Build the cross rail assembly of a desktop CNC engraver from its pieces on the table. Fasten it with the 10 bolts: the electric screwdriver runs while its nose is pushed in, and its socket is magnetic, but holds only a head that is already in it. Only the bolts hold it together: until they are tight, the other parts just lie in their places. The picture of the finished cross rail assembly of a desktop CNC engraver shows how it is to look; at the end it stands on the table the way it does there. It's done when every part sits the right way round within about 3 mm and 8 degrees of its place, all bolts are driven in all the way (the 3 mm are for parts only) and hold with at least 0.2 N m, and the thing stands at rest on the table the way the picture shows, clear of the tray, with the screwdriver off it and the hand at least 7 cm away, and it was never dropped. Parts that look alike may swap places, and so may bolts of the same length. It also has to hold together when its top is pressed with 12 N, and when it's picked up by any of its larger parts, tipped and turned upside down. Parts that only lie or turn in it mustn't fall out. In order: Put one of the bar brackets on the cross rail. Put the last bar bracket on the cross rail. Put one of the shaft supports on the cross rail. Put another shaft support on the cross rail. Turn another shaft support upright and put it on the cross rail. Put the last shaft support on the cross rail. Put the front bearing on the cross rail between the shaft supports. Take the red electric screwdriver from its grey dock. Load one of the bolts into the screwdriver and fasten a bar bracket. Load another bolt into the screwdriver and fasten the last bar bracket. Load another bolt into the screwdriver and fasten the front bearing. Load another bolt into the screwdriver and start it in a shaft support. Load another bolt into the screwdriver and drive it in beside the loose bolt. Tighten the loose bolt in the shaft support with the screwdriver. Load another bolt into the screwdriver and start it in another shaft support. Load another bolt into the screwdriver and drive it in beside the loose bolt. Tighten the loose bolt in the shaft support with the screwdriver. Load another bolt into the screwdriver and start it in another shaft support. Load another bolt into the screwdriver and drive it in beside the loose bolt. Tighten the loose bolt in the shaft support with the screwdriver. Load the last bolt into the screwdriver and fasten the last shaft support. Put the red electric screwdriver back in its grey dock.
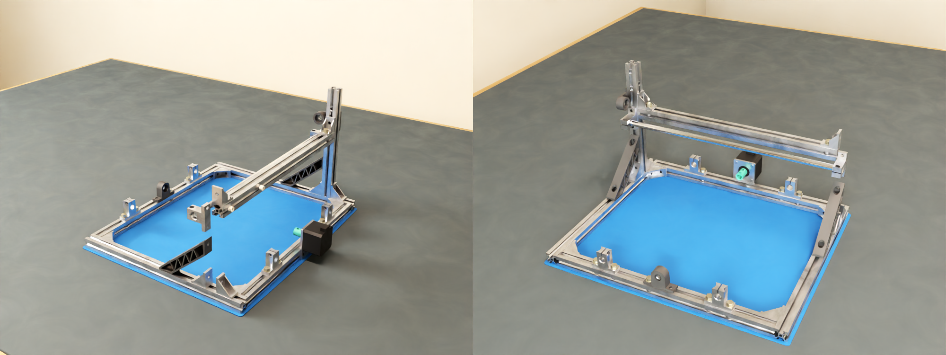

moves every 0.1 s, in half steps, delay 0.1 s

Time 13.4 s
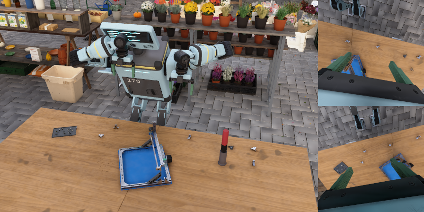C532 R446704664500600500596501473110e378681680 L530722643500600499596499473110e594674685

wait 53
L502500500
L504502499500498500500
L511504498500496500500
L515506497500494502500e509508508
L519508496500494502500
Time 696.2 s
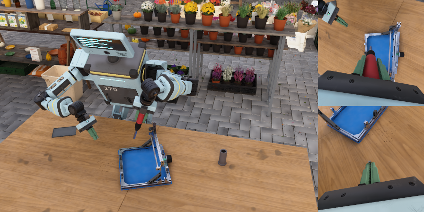C532 R405782614552578464442501419003e313752677 L467724580468592522595531510031e537698619

L425520530533448500500
L427528530535448501500
R500500500 L426536532535452501500e486512489
L426546532535456499500
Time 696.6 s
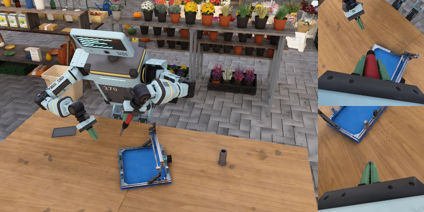C532 R404782614552578464442501419003e313751677 L453729586458586529585525547031e533700617

L426554532533460496500
L431560531531462496500
L435558532527468497500e480522488
Re498504498 L443556532525474499500
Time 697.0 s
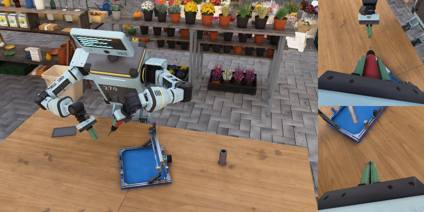C532 R404782614552578464442501419003e313751677 L436742593450579536565507575031e529705613

L454546526516482499500e483516491
L469538521
L482510511500498502500
L495510507
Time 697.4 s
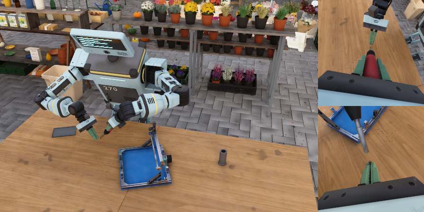C532 R404782614552578464442501419003e313751677 L428750598447576538559501581031e526708612

hold
hold
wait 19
L498498502
L491496504
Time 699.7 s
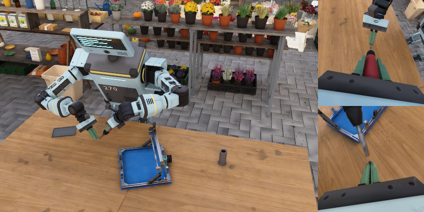C532 R404782614552578464442501419003e313751677 L428750598447576538559501581031e526708612

L486496507
L486500509
R500498500 L488504508
L493506507
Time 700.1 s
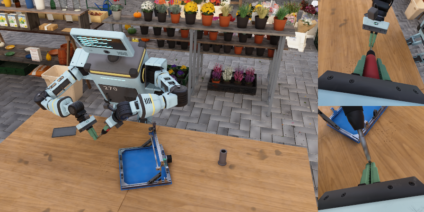C532 R404782614552578464442501419003e313751677 L425751600447576538559501581031e524708611

L495504505498506502500
L495502505490516508500
L493502503483526513500
L496502501481530515500
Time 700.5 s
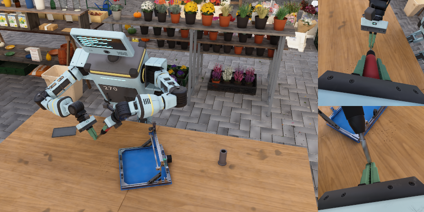C532 R404782614551578465442501419003e313751677 L424751600448576538569511571031e523709611

L498504498480530517500
L502506498480530517500
L504504501480530517500e504506501
L504504503478530516500
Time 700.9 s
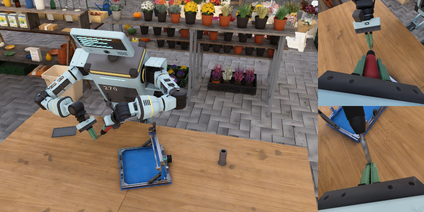C532 R404782614551578464442501419003e313751677 L424752600447576539581529552031e523712611

L504500503479530514500
L501498504479530512500
L499498504479530512500
L495498503481530515500
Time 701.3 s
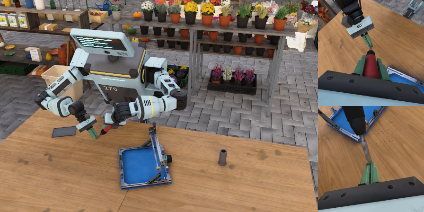C532 R405782614551578464442501419002e313751677 L425752601448576538585543530031e524713611

L496500499481530515500
L496500497481530515500
L500502498481530515500
L502502498481528515500
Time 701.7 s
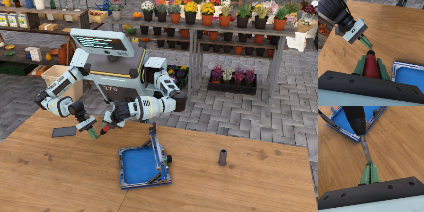C532 R404782614551578464442501419003e313751677 L424752600449577539584554504031e522716610

L502502500495506505500
L500502502524462480500e504484501
L499502504548428463500
L497500504558414456500
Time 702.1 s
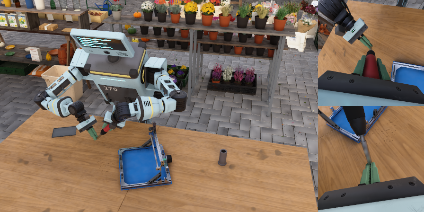C532 R404782614551578465442501419002e313752677 L424752600448576539585543529031e523714610

L497500504558414456500e502470502
L498500502558416456500
L498502502548430465500
L498504502526464481500
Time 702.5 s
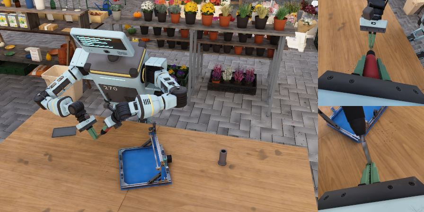C532 R404782614551578465442501419003e313751677 L424752601447576538556498583031e524709611

hold
hold
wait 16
R500498498498500500515
R500498498498500500509
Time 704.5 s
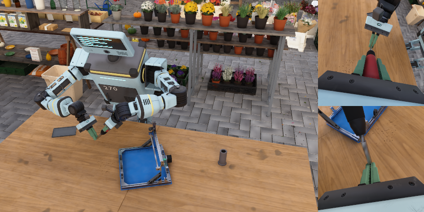C532 R404782614551578465442501419003e313751677 L424752600447576538552493585031e523708611

hold
hold
R497496504 L509488496
R488486508 L525470487498502500500
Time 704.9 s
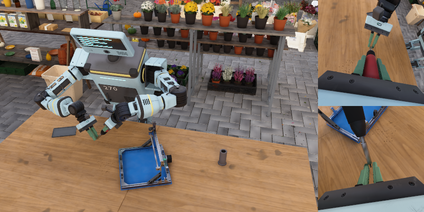C532 R404782614551578464442501419012e313751677 L424752601447576538552493585031e524708611

R469476514502502500500 L545450478494504499500
R443466519503500505500 L561436481488508498500
R420464523506500509504 L573430484485512495500
R404470522510500512500 L578428487483516495500
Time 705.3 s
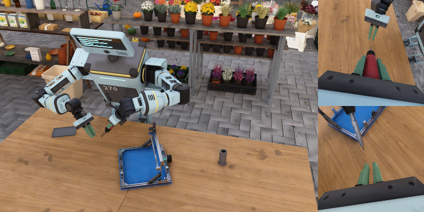C532 R393775618549580465441500419015e305745683 L437739596452580535557498582031e530703615

R396478520513500517500 L584434488481518494500e538466526
R393482518515500519500 L590442487479520492500
R393482514514500521504 L596452488480524490500
R393484516516500522500 L600464487478526488500
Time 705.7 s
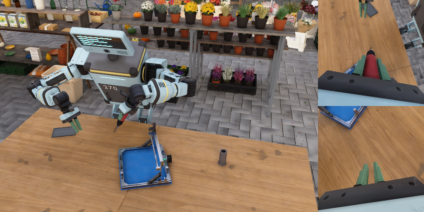C532 R373771621539588472441501419020e298735692 L454728594460587530567505574031e539697620

R393478516516500522503 L600470487476528487500
R387476513518500524500 L605480486476530487500e538492534
R387476515518500524503e485466515 L607486486478530486500
R389480517518500524500 L611488483479530484500
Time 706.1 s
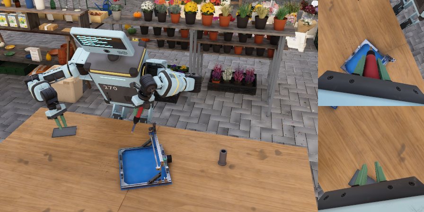C532 R349767624524596483441501419026e294728697 L476723592475594521581509558031e547696627

R387478516514500521504 L611494483478530486500
R388486519517500520500 L609514487483530484500
R393482516515500519500 L587538493485526485500
R400486513511500516500 L553572500489522486500
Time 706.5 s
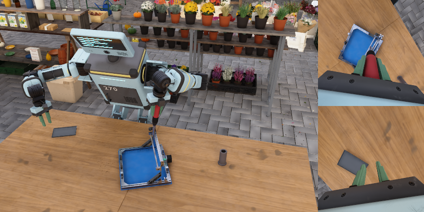C532 R325762628510599494441501419030e292723701 L499724589489599511593506538031e555699635

R416490510507500514500 L521592506492520488500
R437492508506500509500 L501592506494516491500e514522513
R462494507505500507500e499488506 L493576505495510495500
L495554503
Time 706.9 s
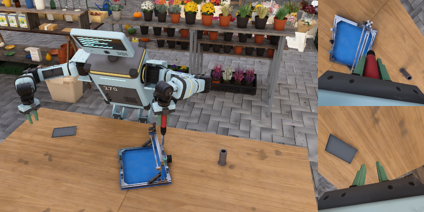C532 R309760629502600500442501419030e291721703 L503743590499600506597500525031e559704638

L500532500
L502516500
R500500500
hold
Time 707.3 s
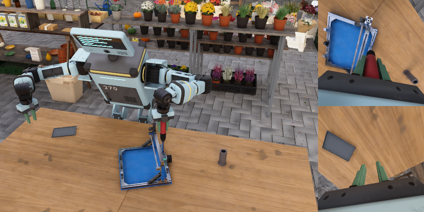C532 R308759630500600500442500419030e291720703 L502749590499600505597500524031e559705639

hold
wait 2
L498498500
hold
hold
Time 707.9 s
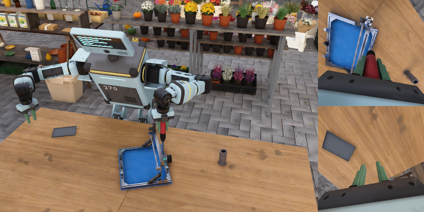C532 R308759630500600500442500419030e291720704 L502749590499600505597500524031e559705638

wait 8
L500498500498500498500
hold
L500498500500500500500
hold
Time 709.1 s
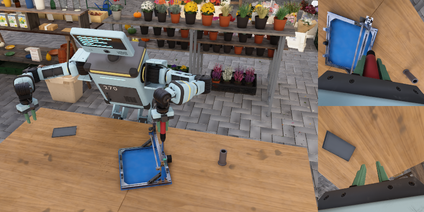C532 R308759630500600500442500419030e291720704 L502749590500600505597499524031e559705638

hold
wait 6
L500498502
L502500502
L502504502
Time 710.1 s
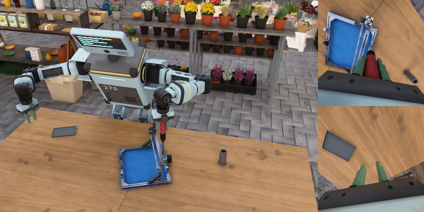C532 R308759630500600500442500419030e291720704 L502749590499600505597499524031e559705639

L500508500
L500508500
L500510500
L500510502
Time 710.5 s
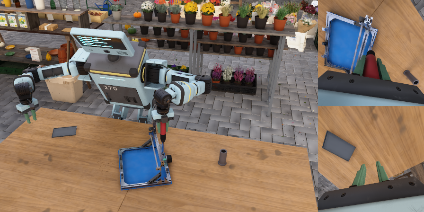C532 R308759630500600500442500419030e291720704 L502751590499600505597500524031e560706639

L502510502
L500498500
hold
hold
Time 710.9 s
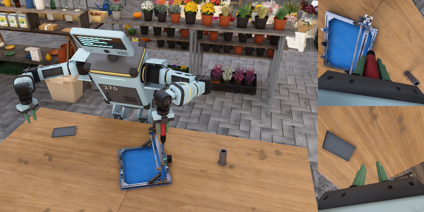C532 R308759630500600500442500419030e291720704 L502752590499600505597499524031e560706639

hold
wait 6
L500496502
L500494502
L498494500
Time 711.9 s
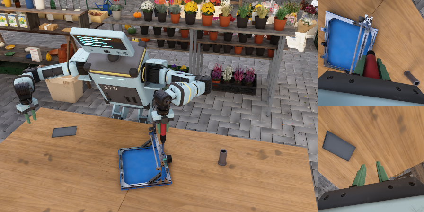C532 R308759630500600500442500419030e291720704 L502752590499600505597499524031e560706639

hold
L498502502
L500508502
L500510500
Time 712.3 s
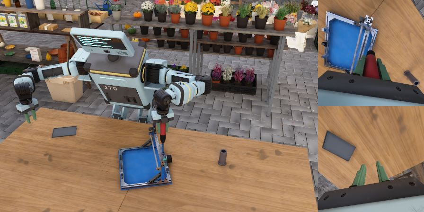C532 R308759630500600500442500419030e291720704 L502752590499600505597499524031e560706639

L500508500
L500508502
L500510502
L500510500
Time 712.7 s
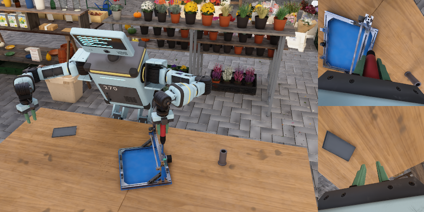C532 R308759630500600500442500419030e291720704 L502754590499600505597500524031e560707639

L500498500
hold
hold
hold
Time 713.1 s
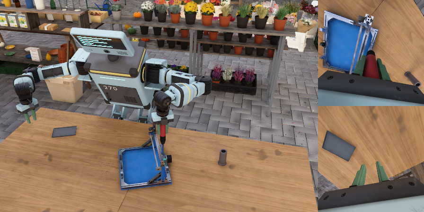C532 R308759630500600500442500419030e291720704 L502754590499600505597499524031e560707639

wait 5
L500498502
L499500504
L498500502
L496500499
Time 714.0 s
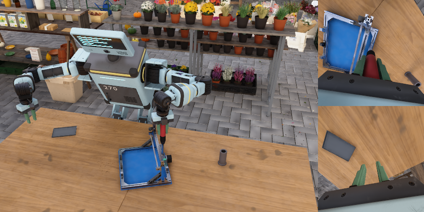C532 R308759630500600500442500419030e291720704 L502754591500600504597499524031e560707639

L499500496
L501500496
L504500499
L504500501
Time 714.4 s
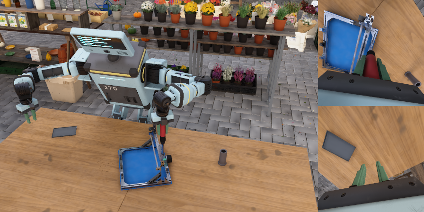C532 R308759630500600500442500419030e291720704 L502754590500600505597499524031e560707639

L504500503
L501500504
L499500504
L497500504
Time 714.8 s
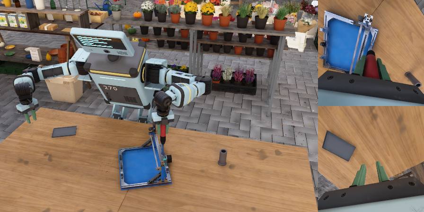C532 R308759630500600500442500419030e291720704 L502754591499600504597500524031e560707639

L498500502
L500500498
hold
hold
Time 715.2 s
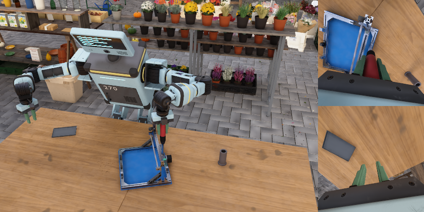C532 R308759630500600500442500419030e291720704 L502754590499600505597500524031e560707639

hold
hold
Le496552491
hold
hold
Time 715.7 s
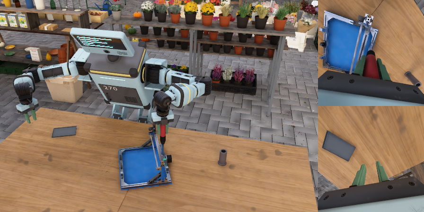C532 R308760630500600501442501419030e291722703 L502755590500600505597499524031e559713638

hold
L500504500
L500508500
L500512500
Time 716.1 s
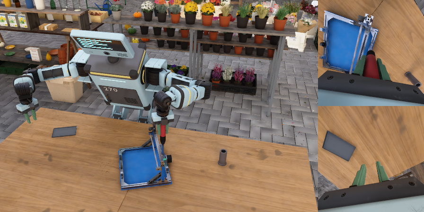C532 R308759630500600500442500419030e291722703 L502755590499600505597500524031e559714638

L500514500
L500514500
L500514500
hold
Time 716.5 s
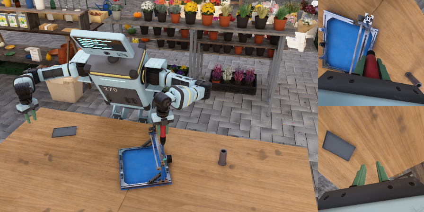C532 R308759630500600500442500419030e291722703 L502755590499600505597500524031e559714638

L500516500
hold
hold
hold
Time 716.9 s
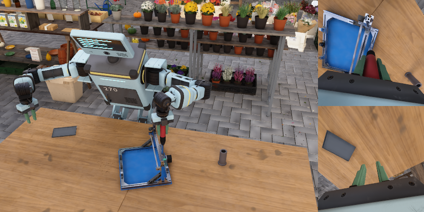C532 R308759630500600500442500419030e291722703 L502755591499600504597499524031e559714638

L500516500
hold
hold
hold
